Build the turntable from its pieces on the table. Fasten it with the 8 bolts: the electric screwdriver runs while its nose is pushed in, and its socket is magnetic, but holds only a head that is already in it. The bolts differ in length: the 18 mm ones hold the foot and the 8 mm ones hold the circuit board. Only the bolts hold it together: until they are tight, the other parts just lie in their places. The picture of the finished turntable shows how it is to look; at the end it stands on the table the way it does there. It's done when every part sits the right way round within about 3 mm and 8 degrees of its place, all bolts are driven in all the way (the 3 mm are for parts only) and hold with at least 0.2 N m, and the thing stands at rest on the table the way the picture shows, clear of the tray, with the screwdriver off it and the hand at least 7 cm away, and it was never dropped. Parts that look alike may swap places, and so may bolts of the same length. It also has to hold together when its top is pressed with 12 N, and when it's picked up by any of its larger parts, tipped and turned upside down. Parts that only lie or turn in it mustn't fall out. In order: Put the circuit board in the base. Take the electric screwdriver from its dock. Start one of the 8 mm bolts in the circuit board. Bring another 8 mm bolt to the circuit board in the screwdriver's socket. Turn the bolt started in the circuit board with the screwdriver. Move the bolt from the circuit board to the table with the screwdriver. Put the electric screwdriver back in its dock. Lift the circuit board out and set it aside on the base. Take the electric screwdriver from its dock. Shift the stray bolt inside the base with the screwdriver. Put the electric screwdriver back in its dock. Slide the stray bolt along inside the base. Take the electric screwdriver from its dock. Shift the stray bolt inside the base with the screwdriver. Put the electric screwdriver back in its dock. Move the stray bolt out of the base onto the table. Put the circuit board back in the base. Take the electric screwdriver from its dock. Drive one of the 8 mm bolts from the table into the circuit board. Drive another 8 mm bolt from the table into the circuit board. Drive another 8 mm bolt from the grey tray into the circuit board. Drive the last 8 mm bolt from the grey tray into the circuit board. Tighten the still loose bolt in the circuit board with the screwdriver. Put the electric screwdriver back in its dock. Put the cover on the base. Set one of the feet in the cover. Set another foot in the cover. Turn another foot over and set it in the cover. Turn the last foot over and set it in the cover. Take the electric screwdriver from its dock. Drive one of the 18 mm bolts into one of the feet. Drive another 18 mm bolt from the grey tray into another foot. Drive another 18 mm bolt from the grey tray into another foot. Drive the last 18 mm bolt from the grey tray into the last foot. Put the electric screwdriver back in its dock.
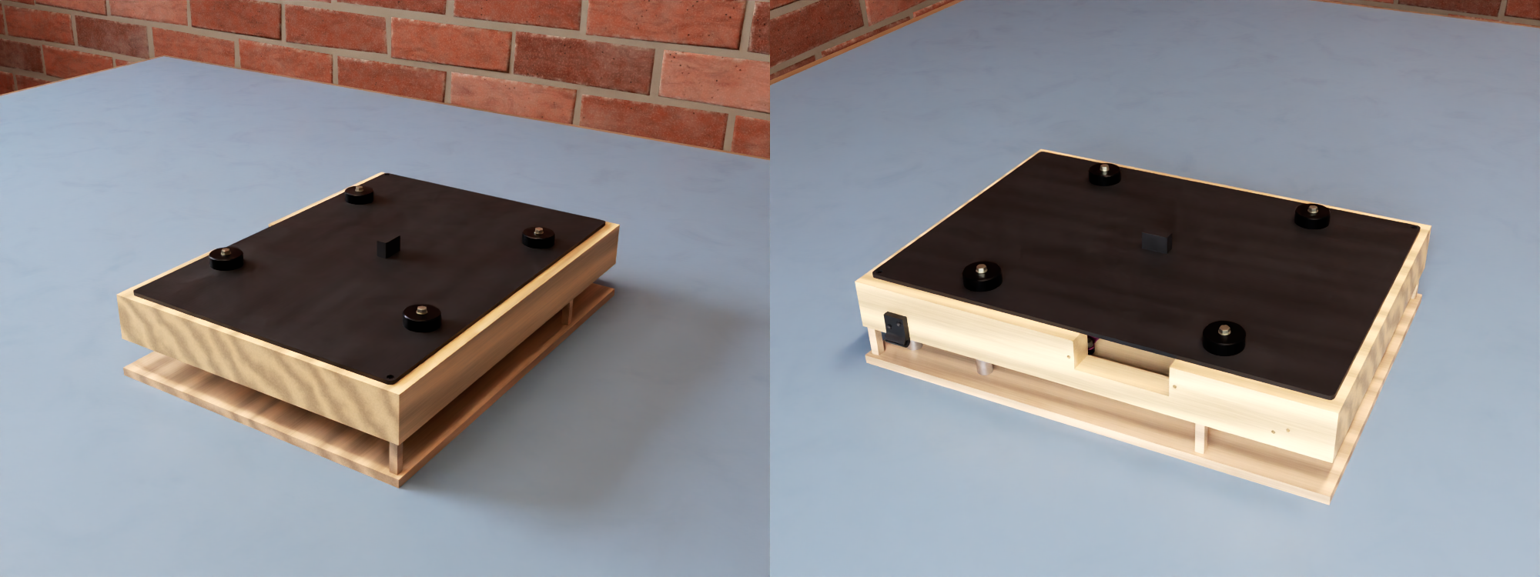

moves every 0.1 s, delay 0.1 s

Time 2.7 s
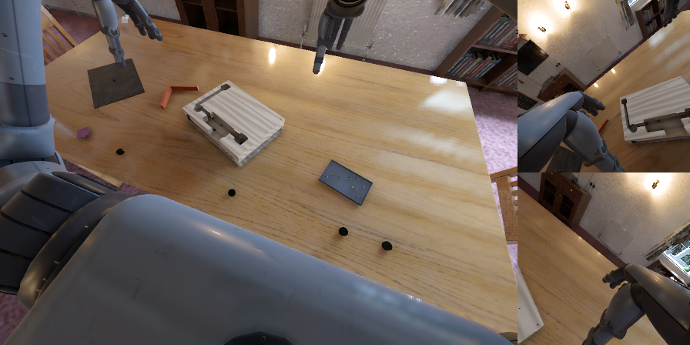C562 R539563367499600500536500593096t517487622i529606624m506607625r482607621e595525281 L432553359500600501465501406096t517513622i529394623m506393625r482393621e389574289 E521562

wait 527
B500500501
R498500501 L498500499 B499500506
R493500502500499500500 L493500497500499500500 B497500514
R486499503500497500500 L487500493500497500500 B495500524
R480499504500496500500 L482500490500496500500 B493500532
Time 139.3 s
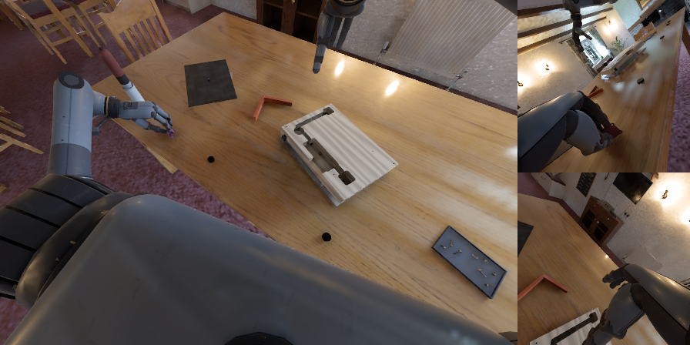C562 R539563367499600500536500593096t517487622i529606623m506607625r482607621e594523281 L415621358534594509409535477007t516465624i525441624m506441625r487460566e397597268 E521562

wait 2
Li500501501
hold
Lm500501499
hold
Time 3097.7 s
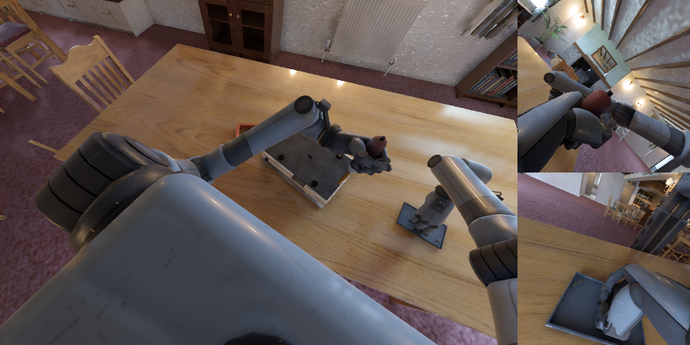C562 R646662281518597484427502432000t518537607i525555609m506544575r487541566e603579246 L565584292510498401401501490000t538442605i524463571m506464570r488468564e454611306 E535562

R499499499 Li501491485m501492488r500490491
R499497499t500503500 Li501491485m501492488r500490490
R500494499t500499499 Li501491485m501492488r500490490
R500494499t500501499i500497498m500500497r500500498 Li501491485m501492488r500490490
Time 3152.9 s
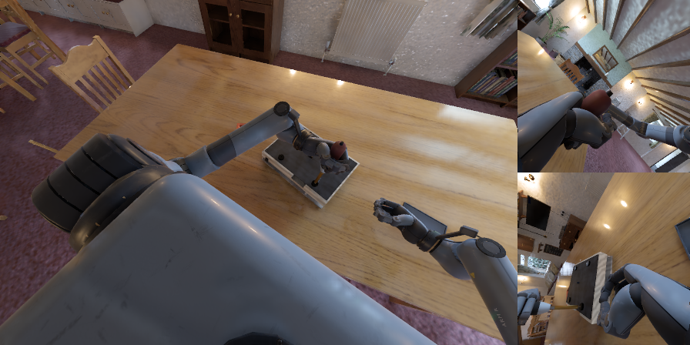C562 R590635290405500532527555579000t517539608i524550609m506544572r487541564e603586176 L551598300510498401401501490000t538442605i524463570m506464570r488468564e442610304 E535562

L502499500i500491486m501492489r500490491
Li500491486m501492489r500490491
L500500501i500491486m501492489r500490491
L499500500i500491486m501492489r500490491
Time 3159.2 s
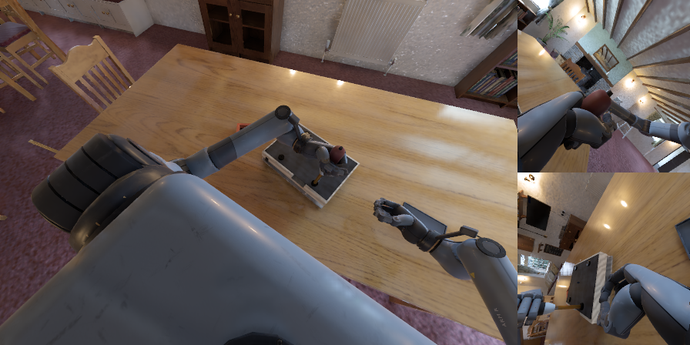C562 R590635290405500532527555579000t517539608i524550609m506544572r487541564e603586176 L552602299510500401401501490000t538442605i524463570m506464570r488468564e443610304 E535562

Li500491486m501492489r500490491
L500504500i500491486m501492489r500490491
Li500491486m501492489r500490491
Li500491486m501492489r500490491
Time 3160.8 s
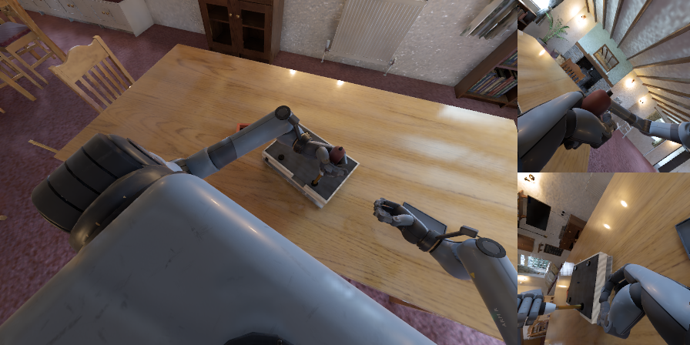C562 R590635290405500532527554579000t517539608i524550609m506544572r487541564e603586176 L552602299510501401401501490000t537442605i524463571m506464570r488468564e443610304 E535562

Li500491485m501492488r500490491
Li500491485m501492488r500490491e510511482
Li500491485m501492488r500490491
Li500491485m501492488r500490490
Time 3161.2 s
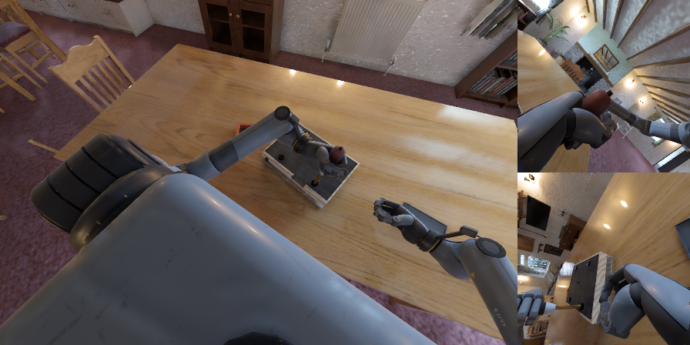C562 R590635290405500532527555579000t517539608i524550609m506544572r487541564e603586176 L552602299511500401401501489000t537442605i524463571m506464570r488468564e444612301 E535562

Li500491485m501492488r500490491
Li500491485m501492488r500490491
Li500491485m501492488r500490491
Li500491485m501492488r500490491
Li500491485m501492488r500490491
Li500491485m501492488r500490491
Li500491485m501492488r500490491
Li500491485m501492488r500490491
Li500491485m501492488r500490491
Li500491485m501492488r500490491
Li500491485m501492488r500490491
Li500491485m501492488r500490491
Li500491485m501492488r500490491
Li500491485m501493488r500490491
Li500491485m501493488r500490491
Li500491485m501492488r500490491
Li500491485m501492488r500490491
Li500491485m501492488r500490491
Li500491485m501492488r500490491
Li500491485m501492488r500490491
Li500491485m501492488r500490491
Li500491485m501492488r500490491
Li500491485m501492488r500490491
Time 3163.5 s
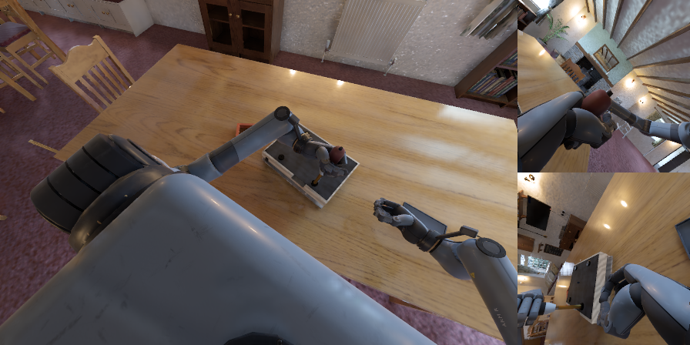C562 R590635290405500532527554579000t517539608i524550609m506544572r487541564e603586176 L552602299510501401401501490000t537442605i524463570m506464570r488468564e445613300 E535562

Li500492485m501492488r500490491
Li500492485m501492488r500490491
Li500492485m501492488r500490491
Li500491485m501492488r500490491
Li500491485m501492488r500490491
Li500491485m501492488r500490491
Li500491485m501492488r500490491
Li500491485m501492488r500490491
Li500491485m501492488r500490491
Li500491485m501492488r500490491
Li500492485m501492488r500490491
Li500492485m501492488r500490491
Li500492485m501492488r500490491
Li500491485m501492488r500490491
Li500491485m501492488r500490491
Li500491485m501492488r500490491
Li500492485m501492488r500490491
Li500492485m501492488r500490491
Li500492485m501492488r500490491
Li500491485m501492488r500490491
Li500491485m501492488r500490491
Li500492485m501492488r500490491
Li500492485m501492488r500490491
Li500492485m501492488r500490491
Li500491485m501492488r500490491
Li500491485m501492488r500490491
Li500492485m501492488r500490491
Li500492485m501492488r500490491
Li500492485m501492488r500490491
Li500491485m501492488r500490491
Li500491485m501492488r500490491
Li500492485m501492488r500490491
Li500492485m501492488r500490491
Li500492485m501492488r500490491
Li500491485m501492488r500490491
Li500491485m501492488r500490491
Rr500500501 L500503501i500492485m501492488r500490491
Rt500499500i500503500m500500501 L500502501i500492485m501492488r500490491
Rt500496500i500507500m500500502r500499502 L500500501i500492485m501492488r500490491
Rt500495500i501508500m500500502 L500498502i500491485m501492488r500490491
L500496502i500491485m501492488r500490491
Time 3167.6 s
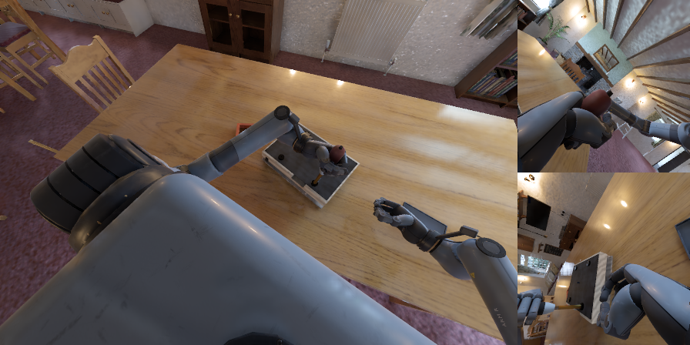C562 R590635290405500532527555579000t517536608i525555609m506543574r487540566e603586176 L552601300510500401401501490000t537442605i524463570m506464570r488468564e445613300 E535562

L499492502i500491485m501492488r500490491
R501500500500499499500 L499485501i500491485m501492488r500490491
R506501498499498496500i500501500 L499480500i500491485m501492488r500490491
R514502497499495492500 L499477501i500491485m501492488r500490491
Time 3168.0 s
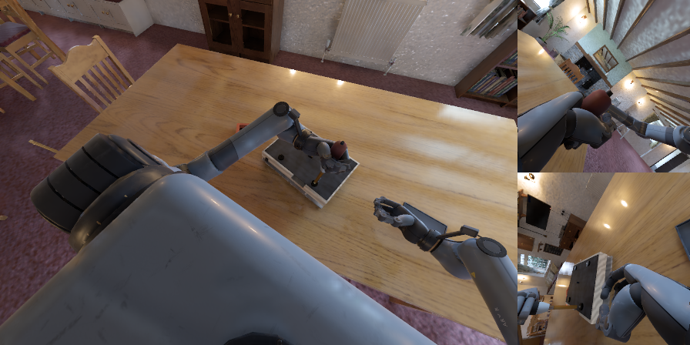C562 R591635290405503531527554579000t517534608i525558609m506544575r487540566e604585177 L551596300510498401401501490000t537442605i524463570m506464570r488468564e445612301 E535562

R524504495498492487500 L500474500i500491485m501492488r500490491
R531506493497489482500 L501475499i500491485m501492488r500490490
R536507492498486478500 L501480499i500491485m501492488r500490490
R538508491499485476500e514487516 L501486499i500491485m501492488r500490491
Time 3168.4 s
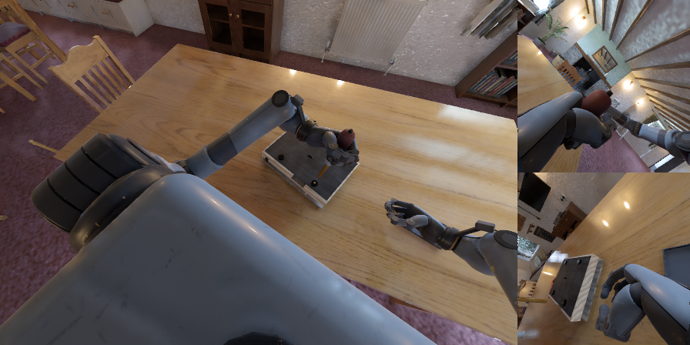C562 R602638287404524517527551582001t517534608i525559609m506544575r487540566e607582180 L551586300510498401401501490000t537442605i524463570m506464570r488468564e445611303 E535562

R538508488500485476500 L501493500i500491485m501492488r500490491
R539506487502485475500 Li500491485m501492488r500490491
R538505487503485476500 Li500491485m501492488r500490491
R537505487504485476500 Li500491485m501492488r500490491
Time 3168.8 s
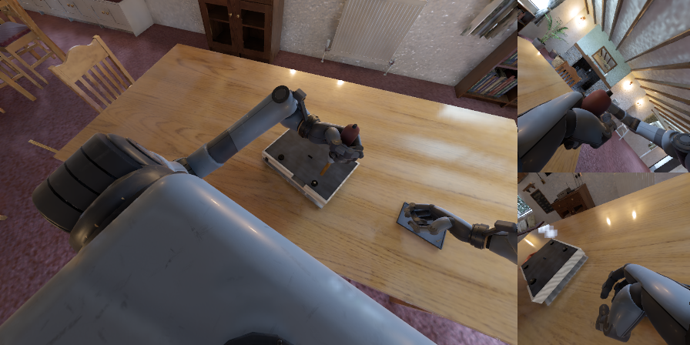C562 R622643280421561495524538590001t517534608i525559609m506544575r487540566e613576186 L552583300510498401401501490000t537442605i524463570m506464570r488468564e446611304 E535562

R536507486506485476500 Li500491485m501492488r500490491
R536509485507485477500 Li500491485m501492488r500490490
R537509484508485477500 Li500491485m501492488r500490490
R536509485509485478500e500496495 Li500491485m501492488r500490491
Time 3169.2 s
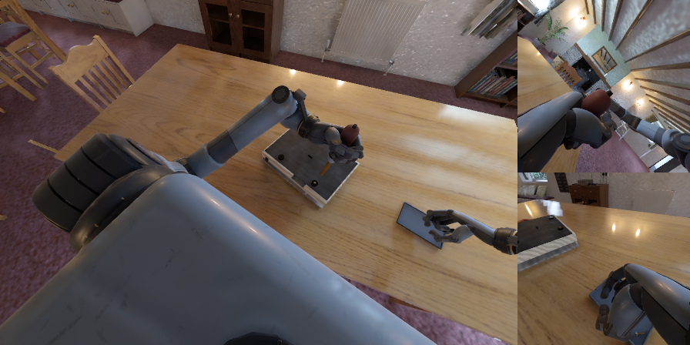C562 R639648273449585488513521597001t517534608i525559609m506544575r487540566e613574186 L552584300510498401401501490000t537442605i524463570m506464570r488468564e446611304 E535562

R534510487510486480500 Li500491485m501492488r500490491
R530509490509489483500 Li500491485m501492488r500490491
R521506492507492488500 Li500491485m501492488r500490491
R512502495504495493500 Li500491485m501492488r500490491
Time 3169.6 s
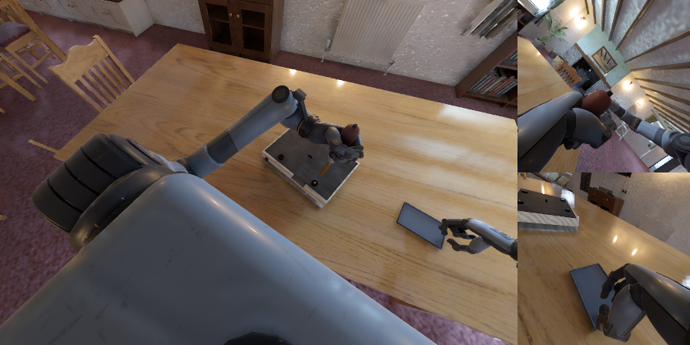C562 R653652269474596494499506600001t517534608i525559609m506544575r487540566e613575185 L552583300510498401401501490000t537442605i524463570m506464570r488468564e446611304 E535562

Li500491485m501492488r500490491
R501500500 Li500491485m501492488r500490490
R500500500500500500500 Li500491485m501492488r500490490
Li500491485m501492488r500490491
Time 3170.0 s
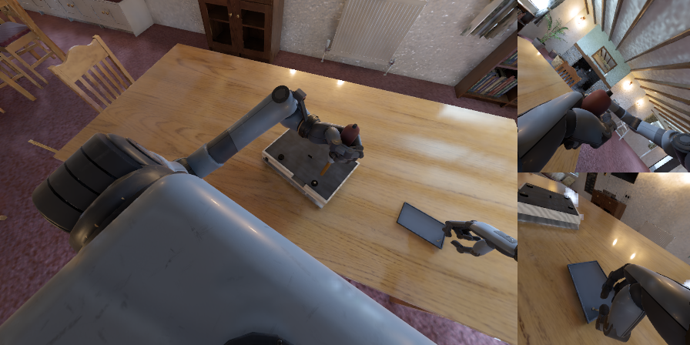C562 R655652268477597495497505600001t517534608i525559609m506544575r487540566e613575185 L552583300510498401401501490000t537442605i524463570m506464570r488468564e446611304 E535562

Li500491485m501492488r500490491
Li500491485m501492488r500490491
Li500491485m501492488r500490491
Li500491485m501492488r500490491
Li500491485m501492488r500490491
Li500491485m501492488r500490491
Li500491485m501492488r500490490
Li500491485m501492488r500490490
Li500491485m501492488r500490490
Li500491485m501492489r500490491
Li500491485m501492489r500490491
Li500491485m501492489r500490491
Li500491485m501492488r500490491
Li500491485m501492488r500490491
Li500491485m501492488r500490491
Li500491485m501492488r500490491
Li500491485m501492488r500490490
Li500491485m501492488r500490490
Li500491485m501492488r500490490
Li500491485m501492488r500490491
Li500491485m501492489r500490491
Li500491485m501492489r500490491
Li500491485m501492488r500490491
Li500491485m501492488r500490491
Li500491485m501492488r500490491
Li500491485m501492488r500490491
Li500491485m501492488r500490490
Li500491485m501492488r500490490
Li500491485m501492488r500490490
Li500491485m501492488r500490491
Li500491485m501492489r500490491
Li500491485m501492489r500490491
Li500491485m501492488r500490491
Li500491485m501492488r500490491
Li500491485m501492488r500490491
Li500491485m501492488r500490490
Li500491485m501492488r500490490
Li500491485m501492488r500490490
Li500491485m501492488r500490491
Li500491485m501492489r500490491
Li500491485m501492489r500490491
Li500491485m501492488r500490491
Li500491485m501492488r500490491
Li500491485m501492488r500490491
Li500491485m501492488r500490491
Li500491485m501492488r500490490
Li500491485m501492488r500490490
Li500491485m501492488r500490490
Li500491485m501492489r500490491
Li500491485m501492489r500490491
Li500491485m501492488r500490491
Li500491485m501492488r500490491
Li500491485m501492488r500490491
Li500491485m501492488r500490491
Li500491485m501492488r500490491
Li500491485m501492488r500490490
R499502500 Li500491485m501492488r500490490
R499506500 Li500491485m501492488r500490491
R499511499500499500500 Li500491485m501492489r500490491
R499516499 Li500491485m501492489r500490491
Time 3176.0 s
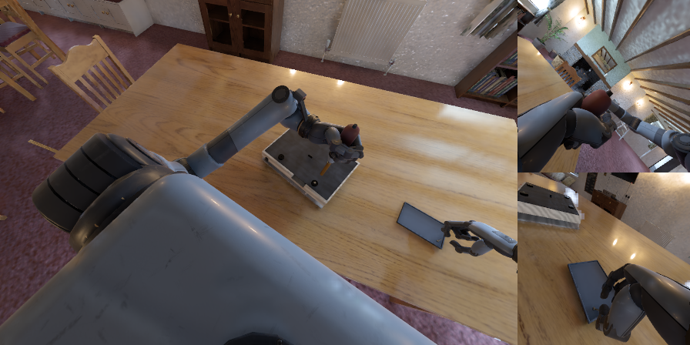C562 R655653268477597495497505600001t517534608i525559609m506544575r487540566e613576185 L552583300510498401401501490000t537442605i524463570m506464570r488468564e446611304 E535562

R499516500 Li500491485m501492488r500490491
R499512500 Li500491485m501492488r500490491
R498508501 Li500491485m501492488r500490490
R499505502 Li500491485m501492488r500490490
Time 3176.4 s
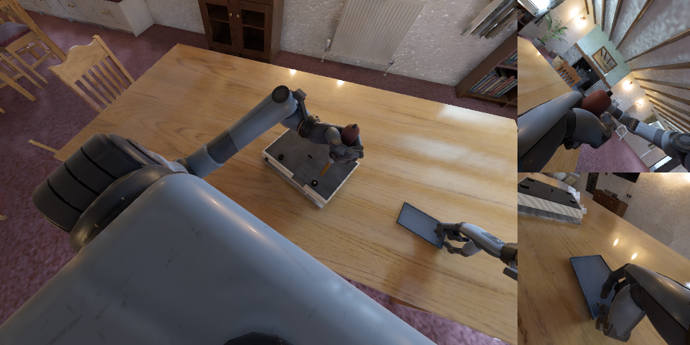C562 R654660268477597494496505600001t517534608i525559609m506544575r487540566e611580188 L552583300510498401401501490000t537442605i524463570m506464570r488468564e446611304 E535562

R499503504 Li500491485m501492488r500490490
R498503506 Li500491485m501492489r500490491
R498503506 Li500491485m501492489r500490491
R498502506 Li500491485m501492488r500490491
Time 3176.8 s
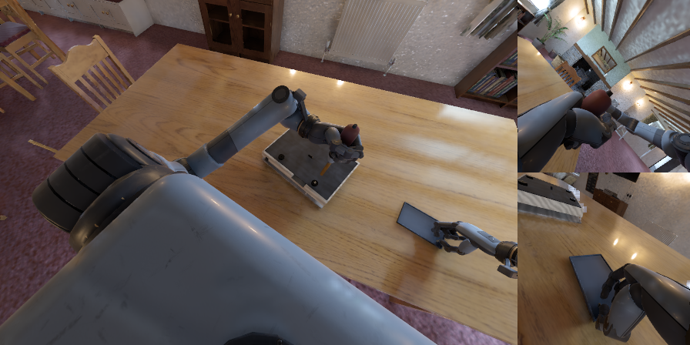C562 R654661270477597494496505600001t517534607i525559609m506544575r487540566e612581190 L552583300510498401401501490000t537442605i524463570m506464570r488468564e446611304 E535562

R498499504 Li500491485m501492488r500490491
R499496502501500500500 Li500491485m501492488r500490491
R501492500501501500500 Li500491485m501492488r500490491
R502488499501503500500 Li500491485m501492488r500490491
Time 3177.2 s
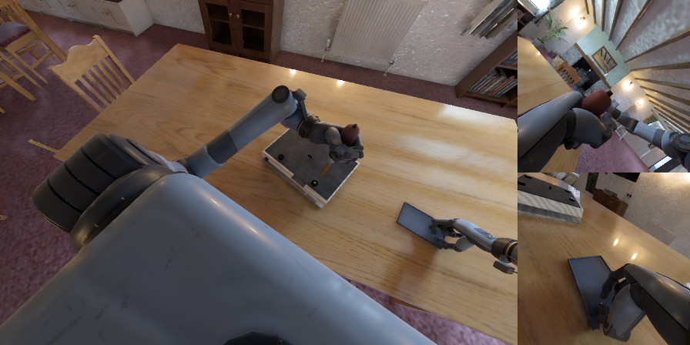C562 R653661272477597495496505600001t517534608i525559609m506544575r487540566e611581190 L552583300510498401401501490000t537442605i524463570m506464570r488468564e446611304 E535562

R504485499501506500500 Li500491485m501492488r500490490
R505483499501507500500 Li500491485m501492488r500490490
R505485498501506500500 Li500491485m501492488r500490490
R504489498501504501500e502491495 Li500491485m501492489r500490491
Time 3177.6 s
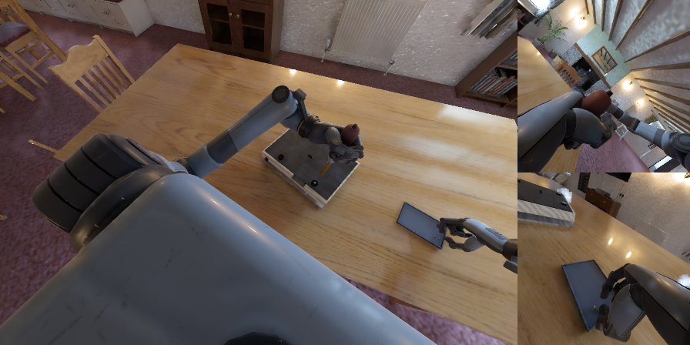C562 R655654271477597498505503600001t517534608i525559609m506544575r487540566e612577185 L552583300510498401401501490000t537442605i524463570m506464570r488468564e446611304 E535562

R503493499501503500500 Li500491485m501492489r500490491
R501498500 Li500491485m501492489r500490491
Li500491485m501492488r500490491
Li500491485m501492488r500490491
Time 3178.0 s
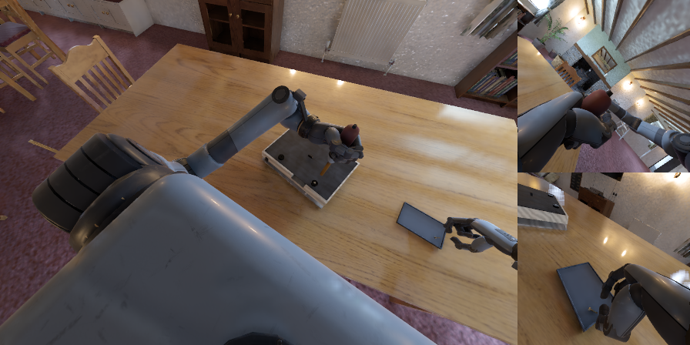C562 R656652271476597500509502600001t517534608i525559609m506544575r487540566e612575184 L552584300510498401401501490000t537442605i524463570m506464570r488468564e446611304 E535562

Li500491485m501492488r500490491
Li500491485m501492488r500490491
Li500491485m501492488r500490490
Li500491485m501492488r500490490
Li500491485m501492488r500490490
Li500491485m501492488r500490491
Li500491485m501492489r500490491
Li500491485m501492489r500490491
Li500491485m501492488r500490491
Li500491485m501492488r500490491
Li500491485m501492488r500490491
Li500491485m501492488r500490491
Li500491485m501492488r500490490
Li500491485m501492488r500490490
Li500491485m501492488r500490490
Li500491485m501492489r500490491
Li500491485m501492489r500490491
Li500491485m501492488r500490491
Li500491485m501492488r500490491
Li500491485m501492488r500490491
Li500491485m501492488r500490491
Li500491485m501492488r500490491
Li500491485m501492488r500490491
Li500491485m501492488r500490490
Li500491485m501492488r500490490
Li500491485m501492488r500490490
Li500491485m501492489r500490491
Li500491485m501492489r500490491
Li500491485m501492489r500490491
Li500491485m501492488r500490491
Li500491485m501492488r500490491
Li500491485m501492488r500490491
Li500491485m501492488r500490491
Li500491485m501492488r500490490
Li500491485m501492488r500490490
Li500491485m501492488r500490490
Li500491485m501492489r500490491
Li500491485m501492489r500490491
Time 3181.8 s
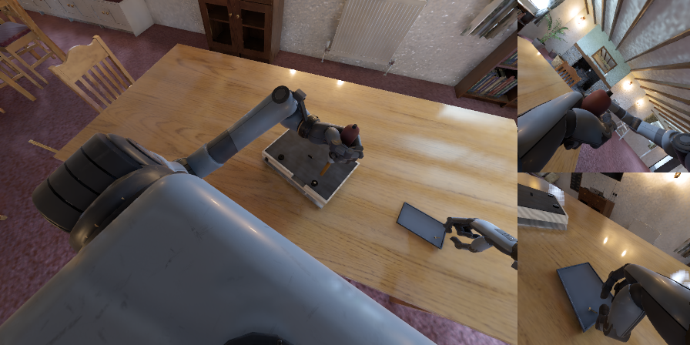C562 R656652271476597500509502600001t517534608i525559609m506544575r487540566e612575184 L552584300510498401401501490000t537442605i524463570m506464570r488468564e446611304 E535562

Li500491485m501492488r500490491
Li500491485m501492488r500490491
Li500491485m501492488r500490491
Li500491485m501492488r500490491
Li500491485m501492488r500490491
Li500491485m501492488r500490491
Li500491485m501492488r500490490
Li500491485m501492488r500490490
Li500491485m501492488r500490490
Li500491485m501492489r500490491
Li500491485m501492489r500490491
Li500491485m501492489r500490491
Li500491485m501492488r500490491
Li500491485m501492488r500490491
Li500491485m501492488r500490491
Li500491485m501492488r500490491
Li500491485m501492488r500490490
Li500491485m501492488r500490490
Li500491485m501492488r500490490
Li500491485m501492489r500490491
Li500491485m501492489r500490491
Li500491485m501492488r500490491
Li500491485m501492488r500490491
Li500491485m501492488r500490491
Li500491485m501492488r500490491
Li500491485m501492488r500490491
Li500491485m501492488r500490491
Li500491485m501492488r500490490
Li500491485m501492488r500490490
Li500491485m501492488r500490490
Li500491485m501492489r500490491
Li500491485m501492489r500490491
Li500491485m501492489r500490491
Li500491485m501492488r500490491
Li500491485m501492488r500490491
Li500491485m501492488r500490491
Li500491485m501492488r500490491
Li500491485m501492488r500490490
Li500491485m501492488r500490490
Li500491485m501492488r500490490
Li500491485m501492489r500490491
Li500491485m501492489r500490491
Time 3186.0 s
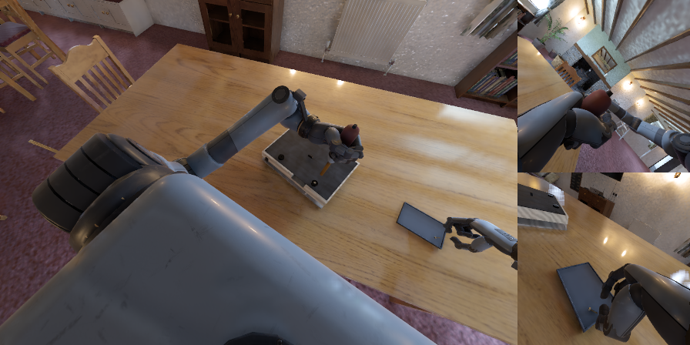C562 R656652271476597500509502600001t517534608i525559609m506544575r487540566e612575184 L552584300510498401401501490000t537442605i524463570m506464570r488468564e446611304 E535562

Li500491485m501492488r500490491
Li500491485m501492488r500490491
Li500491485m501492488r500490491
Li500491485m501492488r500490491
Li500491485m501492488r500490491
Li500491485m501492488r500490491
Li500491485m501492488r500490490
Li500491485m501492488r500490490
Li500491485m501492488r500490490
Li500491485m501492489r500490491
Li500491485m501492489r500490491
Li500491485m501492489r500490491
Li500491485m501492488r500490491
Li500491485m501492488r500490491
Li500491485m501492488r500490491
Li500491485m501492488r500490491
Li500491485m501492488r500490491
Li500491485m501492488r500490490
Li500491485m501492488r500490490
Li500491485m501492488r500490490
Li500491485m501492489r500490491
R499500500500501500500t500498500i500502500 Li500491485m501492489r500490491
R499504499500504500500 Li500491485m501492489r500490491
R498509498499508501500t500499500i500501500 Li500491485m501492488r500490491
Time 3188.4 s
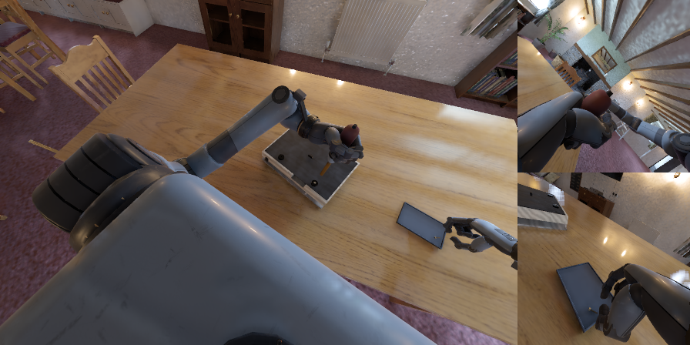C562 R656652271476597500510502599002t517533608i525560609m506544575r487540566e612575183 L552584300510498401401501490000t537442605i524463570m506464570r488468564e446611304 E535562

R495514497499513501500 Li500491485m501492488r500490491
R494517498500516500500 Li500491485m501492488r500490491
R495516499501512500500 Li500491485m501492488r500490491
R498512499501506500500 Li500491485m501492488r500490490
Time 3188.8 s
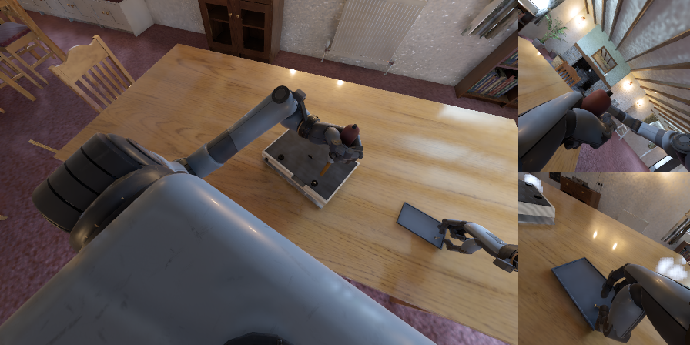C562 R654659271476597504529503596003t517533608i525560609m506544575r487540566e610576180 L552584300510498401401501490000t537442605i524463570m506464570r488468564e446611304 E535562

R499508499 Li500491485m501492488r500490490
R500505500 Li500491485m501492488r500490490
Li500491485m501492489r500490491
R500502500 Li500491485m501492489r500490491
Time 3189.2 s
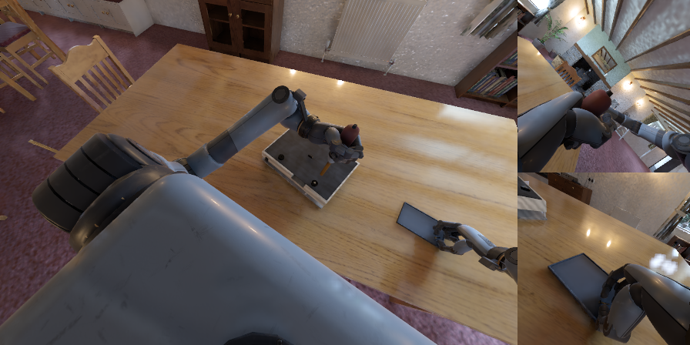C562 R654662271476597505532503595003t517533607i525560609m506544575r487540566e610577180 L552584300510498401401501490000t537442605i524463570m506464570r488468564e446611304 E535562

Li500491485m501492488r500490491
Li500491485m501492488r500490491
Rt500499501 Li500491485m501492488r500490491
Li500491485m501492488r500490491
Li500491485m501492488r500490491
Li500491485m501492488r500490491
Rt499499501 Li500491485m501492488r500490491
Li500491485m501492488r500490490
Li500491485m501492488r500490490
Rt499500501i500499500 Li500491486m501492489r500490490
Rt500504500i500495500 Li500491486m501492489r500490491
Li500491486m501492489r500490491
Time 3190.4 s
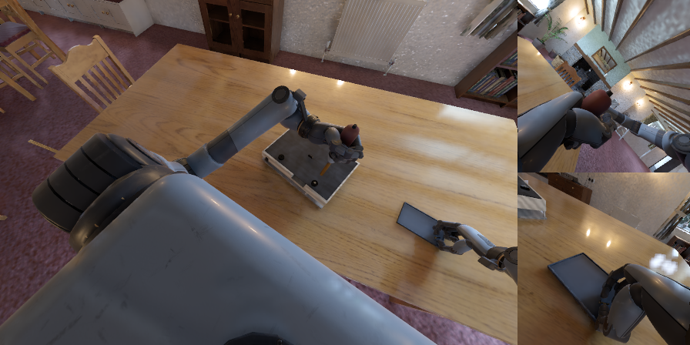C562 R654662271476597505532503595003t517533607i525560609m506544575r487540566e610578180 L552583300510498401401501490000t537442605i524463570m506464570r488468564e446611304 E535562

Ri500495500 Li500491485m501492488r500490491
R500501500t500503501i500495500 Li500491485m501492488r500490491
Ri500495500 Li500491485m501492488r500490491
Rt500503501 Li500491485m501492488r500490491
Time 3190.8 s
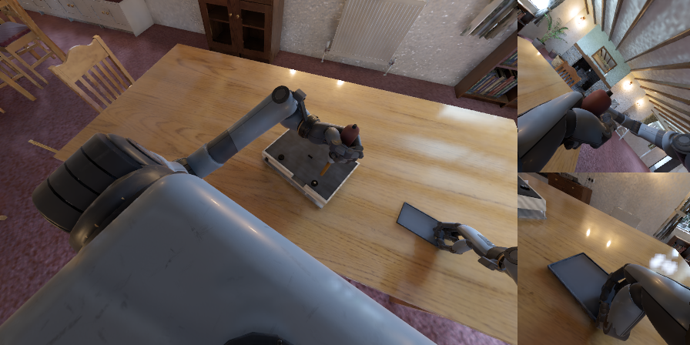C562 R654662271476597505532503595000t518536607i525554609m506544575r487540566e610578180 L552583300510498401401501490000t537442605i524463570m506464570r488468564e446611304 E535562

Rt500503500 Li500491485m501492488r500490491
Rt499499500 Li500491485m501492488r500490490
R500501500t500500499i500498498m500500499r500501499 Li500491486m501492488r500490490
R499499500t500501499i500497498m500500497r500500497 Li500491486m501492488r500490490
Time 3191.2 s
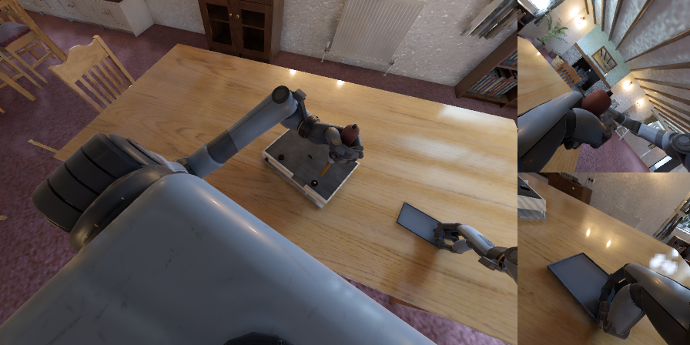C562 R654662271476597505532503595000t518538607i524551609m506544575r487540566e610578180 L552583300510498401401501490000t537442605i524463570m506464570r488468564e446611304 E535562

R500496499 Li500491486m501492488r500490491
R500493499m500500497r500500497 Li500491485m501492488r500490491
R500494499m500500497r500500497 Li500491485m501492488r500490491
Rm500500497 Li500491485m501492488r500490491
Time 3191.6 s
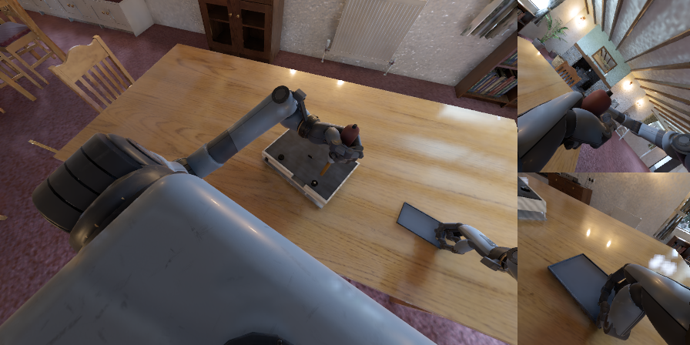C562 R654660270476597505532503595000t517538607i524550608m506544571r487540563e610576179 L552583300510498401401501490000t537442605i524463570m506464570r488468564e446611304 E535562

Rm500500497r500501498 Li500491485m501492488r500490491
Li500491486m501492488r500490491
Rr500501499 Li500491486m501492488r500490491
Li500491485m501492488r500490490
Li500491485m501492488r500490490
Li500491485m501492488r500490490
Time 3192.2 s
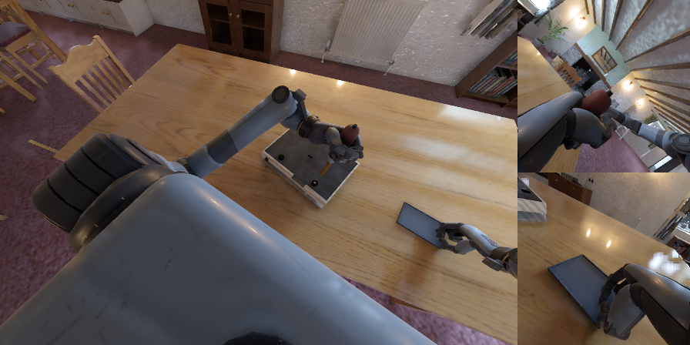C562 R654660270476597505532503595000t517538607i524550608m506544568r487541560e610576179 L552584300510498401401501490000t537442605i524463570m506464570r488468564e446611304 E535562

R500500500 Li500491486m501492489r500490491
Li500491486m501492489r500490491
Rm500501499 Li500491485m501492489r500490491
Li500491485m501492488r500490491
Li500491485m501492488r500490491
Li500491485m501492488r500490491
Li500491485m501492488r500490491
Li500491486m501492488r500490490
Li500491486m501492488r500490490
Li500491485m501492488r500490491
Li500491485m501492488r500490491
Li500491485m501492488r500490491
Li500491486m501492488r500490491
Li500491486m501492488r500490491
Li500491485m501492488r500490491
Li500491485m501492488r500490490
Li500491485m501492488r500490490
Li500491486m501492488r500490490
Li500491486m501492489r500490491
Li500491486m501492489r500490491
Li500491485m501492488r500490491
Li500491485m501492488r500490491
Li500491485m501492488r500490491
Li500491485m501492488r500490491
Li500491486m501492488r500490491
Li500491486m501492488r500490490
Li500491485m501492488r500490490
Li500491485m501492488r500490490
Li500491485m501492489r500490491
Li500491486m501492489r500490491
R500498500t501502500 Li500491486m501492489r500490491
R500493501 Li500491485m501492488r500490491
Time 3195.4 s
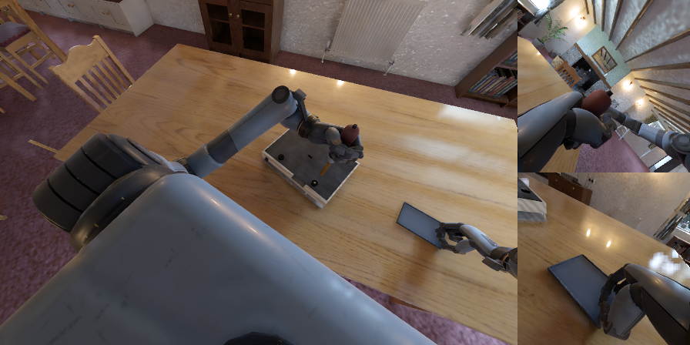C562 R654660270476597505532503595000t517538607i524550608m506545567r487541560e610576179 L552584300510498401401501490000t537442605i524463570m506464570r488468564e446611304 E535562

R497487501499501501500 Li500491485m501492488r500490491
R492482502499502505500i500497498 Li500491485m501492488r500490491
R485481505498504511500 Li500491486m501492488r500490491
R476484508497506518500 Li500491486m501492488r500490491
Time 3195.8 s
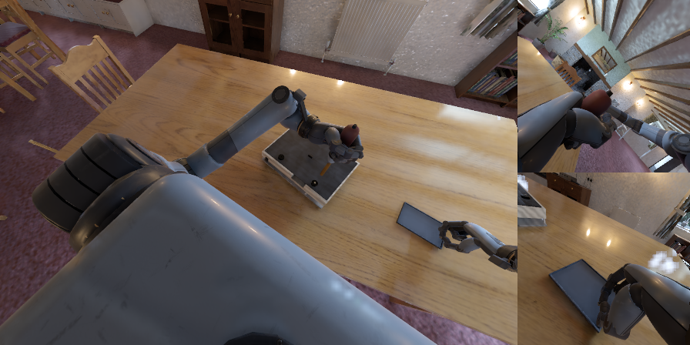C562 R652654271471596505534506594000t518538607i524551609m506545567r487541560e611573178 L552584300510498401401501490000t537442605i524463570m506464570r488468564e446611304 E535562

R470488511498507523500 Li500491485m501492488r500490490
R466491512498509527500 Li500491485m501492488r500490490
R464493511498509529500 L502498498i500491485m501492488r500490490
R462493511499509530500e498508505 L507495495i500491486m501492488r500490491
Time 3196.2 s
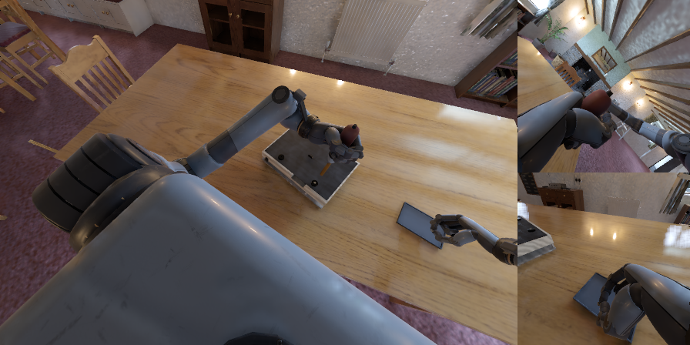C562 R637648276439579507540523589000t518538607i524551609m506545567r487541560e611575180 L552583300510498401401501490000t537442605i524463570m506464570r488468564e446611304 E535562

R461493511501510530500 L516492490i500491486m501492489r500490491
R461493511502510529500 L526488484i500491486m501492489r500490491
R461494510503510529500 L533484478i500491485m501492488r500490491
R460496512504509530500 L537480474i500491485m501492488r500490491
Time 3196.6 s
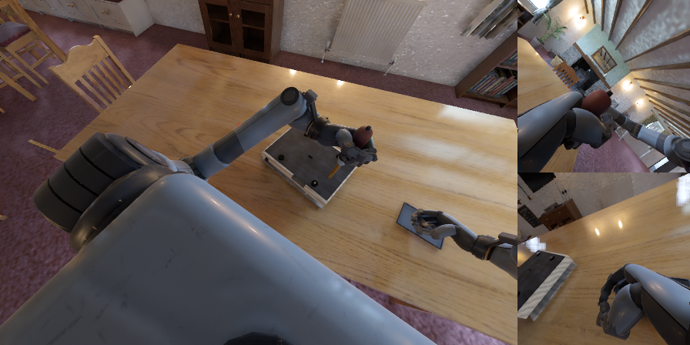C562 R618644282413545519539540583000t518538607i524551609m506545567r487541560e608581180 L561580294510498401400501490000t537442605i524463570m506464570r488468564e454610306 E535562

R460497513505509529500 L538479473i500491485m501492488r500490491
R459496513506510529500 L538479474i500491486m501492489r500490491
R460496512507510528500e479524495 L537480476i500491486m501492489r500490491
R461497510507509526500 L535481477i500491486m501492488r500490491
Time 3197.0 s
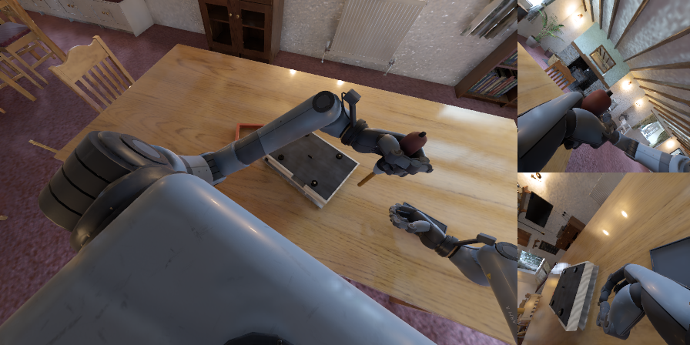C562 R600640288406501534530549582000t518538607i524550609m506545567r487541560e600591178 L577571283509498400400501491000t537442605i524463570m506464570r488468564e469608309 E535562

R467498508506507521500 L530484480i500491486m501492488r500490490
R477498506505505514500 L522488486501499500500i500491486m501492488r500490490
R488498503503503507500 L512493493i500491486m501492489r500490491e510492506
R495499501501501503500 L505497498i500491486m501492489r500490491
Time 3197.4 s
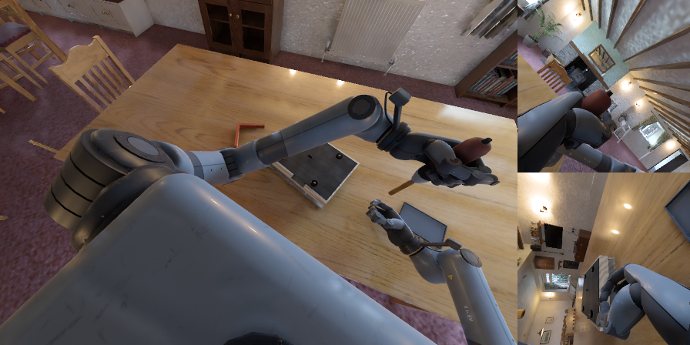C562 R588638292413473542525550583000t518538607i524550609m506545567r487541560e592599177 L589565276509498400400501491000t537442605i524463570m506464570r488468564e478605311 E535562

Li500491486m501492489r500490491
Li500491486m501492489r500490491
Li500491486m501492489r500490491
Li500491486m501492489r500490491
Li500491485m501492488r500490491
